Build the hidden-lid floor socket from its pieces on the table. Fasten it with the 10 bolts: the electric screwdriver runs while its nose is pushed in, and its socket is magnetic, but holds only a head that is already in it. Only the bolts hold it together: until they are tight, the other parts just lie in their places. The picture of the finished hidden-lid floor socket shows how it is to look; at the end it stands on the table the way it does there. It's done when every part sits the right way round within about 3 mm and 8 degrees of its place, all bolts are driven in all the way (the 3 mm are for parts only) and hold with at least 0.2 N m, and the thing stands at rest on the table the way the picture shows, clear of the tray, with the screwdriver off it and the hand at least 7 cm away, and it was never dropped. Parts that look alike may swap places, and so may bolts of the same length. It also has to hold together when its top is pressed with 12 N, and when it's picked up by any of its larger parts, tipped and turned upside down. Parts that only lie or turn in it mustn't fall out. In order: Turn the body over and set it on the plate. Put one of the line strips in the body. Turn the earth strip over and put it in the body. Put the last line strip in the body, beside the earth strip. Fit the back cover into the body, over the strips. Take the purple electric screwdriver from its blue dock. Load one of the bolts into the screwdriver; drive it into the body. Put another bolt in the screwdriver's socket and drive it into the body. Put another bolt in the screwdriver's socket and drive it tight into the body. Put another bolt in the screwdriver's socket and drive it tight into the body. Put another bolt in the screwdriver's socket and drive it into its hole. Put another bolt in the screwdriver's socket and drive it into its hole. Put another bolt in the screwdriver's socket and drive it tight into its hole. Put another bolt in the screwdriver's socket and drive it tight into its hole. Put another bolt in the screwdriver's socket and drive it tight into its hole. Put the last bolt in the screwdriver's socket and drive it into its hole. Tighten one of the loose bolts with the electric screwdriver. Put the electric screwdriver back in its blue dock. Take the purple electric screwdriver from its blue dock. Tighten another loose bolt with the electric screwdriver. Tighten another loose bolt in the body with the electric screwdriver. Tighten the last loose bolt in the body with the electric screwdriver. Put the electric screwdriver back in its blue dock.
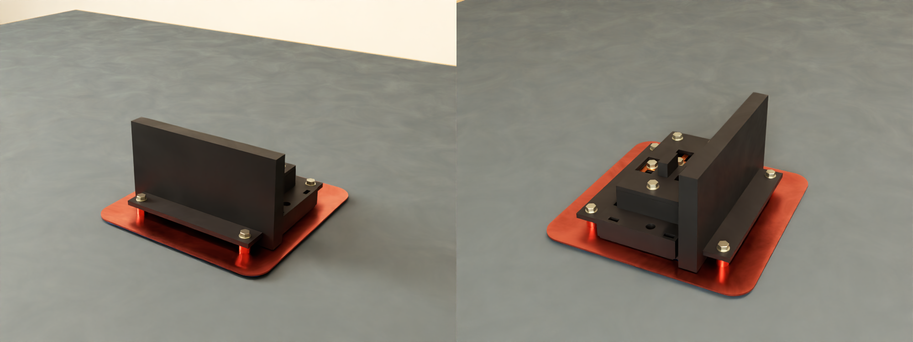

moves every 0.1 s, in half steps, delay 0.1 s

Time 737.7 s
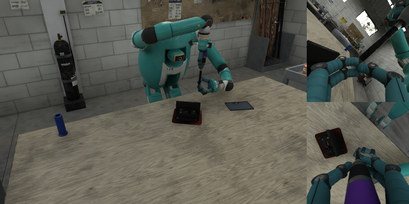C529 R565600543497600505549497587020t500480645i512515646m488520645e494554528 L564635544409481463487429569000t500505629i512494630m488496630e630643640

R500500500500550500500e493488501
R500502500500552500500 Le504500500
R500500500500550500500
R500496500498548499500 Lt500499499i500503499
R500506500499550502500
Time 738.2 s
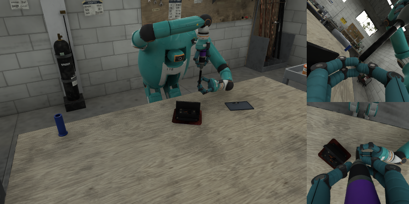C529 R565600543500600506583497555020t500480645i512516646m488520645e492551528 L564634545409481463487429569000t500505629i512493631m488496630e631643640

R500502500499550502500
R500500500500550500500
R498500499500540500500
hold
R500500500498504499500
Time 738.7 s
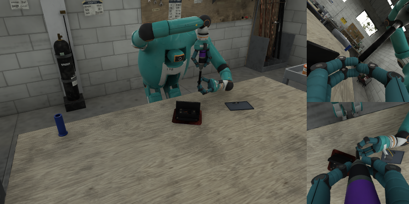C529 R565600543502600506598497521020t500480645i512515646m488520645e491550528 L564634545409481463487429569000t500505629i512492631m488496630e631643640

hold
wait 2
L500500500
L501502498
L498506499
L498508499
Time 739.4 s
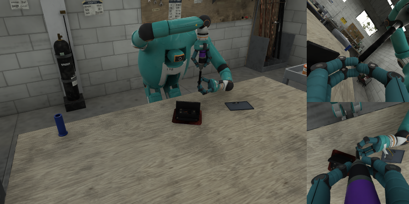C529 R565601543502600505598497521020t500480645i512515646m488520645e491550528 L564635544409481463487429569000t500505629i512493631m488496630e631643639

L499510502
L501512503
L503512502t500498499
L505508503
L513504505
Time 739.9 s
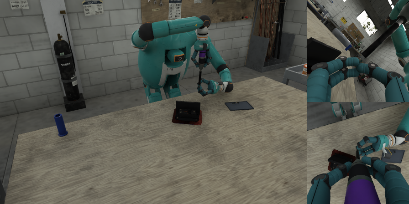C529 R565601543502600505598497521020t500480645i512515646m488520645e491550528 L564637545409481463487429569000t500506629i512494631m488496630e630644640

L519500506
L514500503
hold
hold
hold
hold
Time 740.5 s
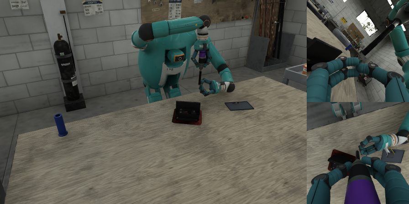C529 R565601543502600505598497521020t500480645i512515646m488520645e491550528 L567638546409481463487429569000t500505629i512494631m488496630e631644641

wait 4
Li500501500
hold
hold
Lt500498498
hold
hold
hold
L497500498499500497500
L493500496
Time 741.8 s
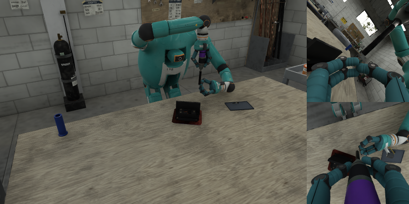C529 R565601543502600505598497521020t500480645i512515646m488520645e491550528 L567638546409481463487429569000t500505629i512494631m488496630e631644641

L489500496498500496500
L486498497
L488490498499500497500
L492486498498500499500
L498490499
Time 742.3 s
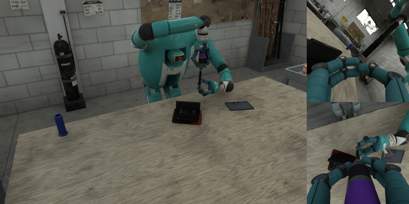C529 R565601543502600505598497521020t500480645i512515646m488520645e491550528 L564636545408484464485430570000t500505629i512494631m488496630e631643639

L500494500
L500496500
L498496499
L499498497
L498498496
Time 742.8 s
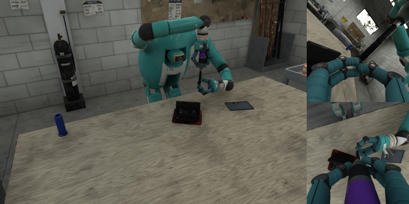C529 R565601543502600505598497521020t500480645i512515646m488520645e491550528 L564635544408483464485430570000t500505629i512494631m488496630e631643639

L496498500
hold
L502498505
L504498505
L506498501
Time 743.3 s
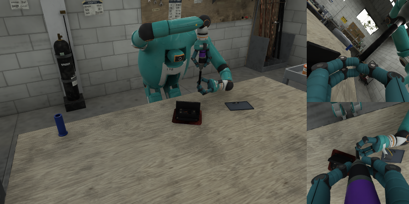C529 R565600543502600505598497521020t500480645i512516646m488520645e491550528 L564635545408483464485430570000t500505629i512494631m488496630e631643639

L504498498
L500498496
R500500500500492500500 Lt500497498
R500500500500472500500
R499500502500456500500 L499498502
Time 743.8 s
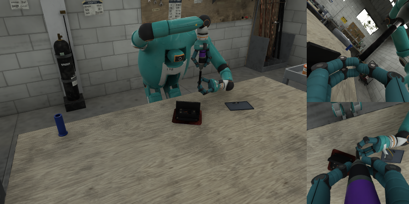C529 R565600543502600505596497526020t500480645i512515646m488520645e491551528 L564635544408483464485430570000t500505629i512494631m488496630e631643639

R499498502500450500500
R500500500500450500500e507504499 Lt500498498
R500500500499450502500 Le504496500
R500500500499450502500
R500496500500450500500
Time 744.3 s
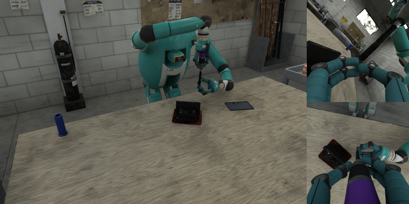C529 R565601543499600505577497564020t500480645i512516646m488520645e492552528 L564635544408483464485430570000t500505629i512494631m488496630e632643639

R498506499502450501500
R500498500500452500500
R501498503499450502500
R501498503499450502500
R500498500500466500500
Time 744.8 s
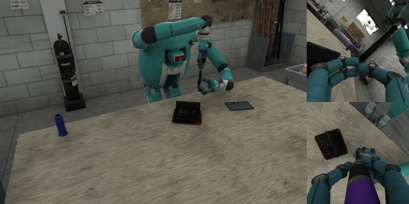C529 R565600543497600504539497592020t500480645i512515646m488520645e494554528 L564635544408483464485430570000t500505629i512494631m488496630e632643639

R500500500500504500500 L500498500
R499500502500538500500 L500498500i500501500
R497498501500550500500
R497498501499552502500e492486502
R500498500499550502500
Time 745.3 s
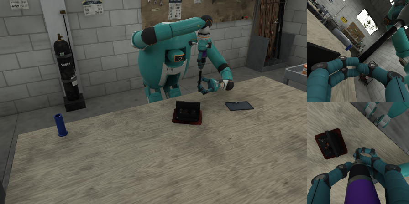C529 R565600543498600505547497588020t500480645i512515646m488520645e494555527 L564634544408483464485430570000t500505629i512494631m488496630e632642639

R500498500500550500500
R501500498500550500500
R501498498500550500500
R500498500500550500500e496488502
R502498501500550500500 Lt500498499i500502499
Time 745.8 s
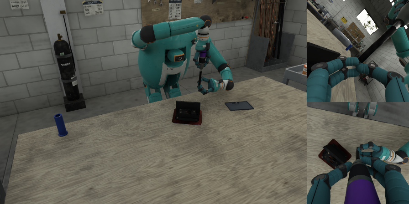C529 R565601543500600505583497556020t500480645i512516646m488520645e492553528 L564634544408483464485430570000t500505628i512493631m488496630e632642639

R502498501499550502500
R500498500500542500500
R500498500500522500500
hold
hold
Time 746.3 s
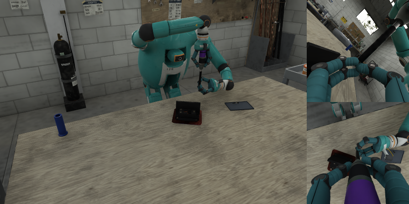C529 R565601543502600505598497521020t500480645i512515646m488520645e491551528 L564634544408483464485430570000t500505628i512493631m488496630e632642639

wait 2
L500502500
L500504500
L500506500
L502510501
L502512501
